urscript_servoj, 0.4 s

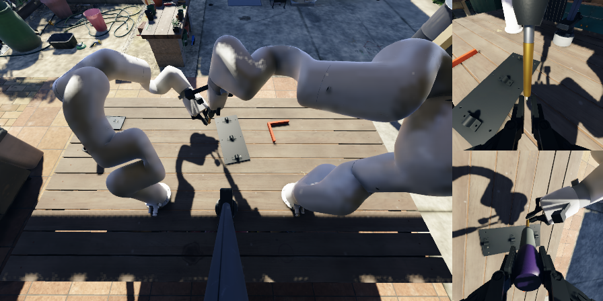R joints 38 -14 15 124 -1 50 -49, 355 51 311, 26 21 -94, 94 18 30, 34. L joints -24 38 39 107 24 81 -136, 430 109 114, -66 -56 -50, -65 76 0, 10. Camera -97 0 788, 46 0 -89, 0 -100 0
servoj([0.6644, -0.2523, 0.2575, 2.1693, -0.0225, 0.8773, -0.8473]) # right
rq_move(156) # right
servoj([-0.4256, 0.6596, 0.6799, 1.8723, 0.4175, 1.4199, -2.3704]) # left
rq_move(226) # left

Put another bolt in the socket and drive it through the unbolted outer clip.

servoj([0.6654, -0.2608, 0.2576, 2.1632, -0.0209, 0.8895, -0.8474]) # right
rq_move(255) # right
servoj([-0.4247, 0.6848, 0.6669, 1.8318, 0.3993, 1.4417, -2.3693]) # left
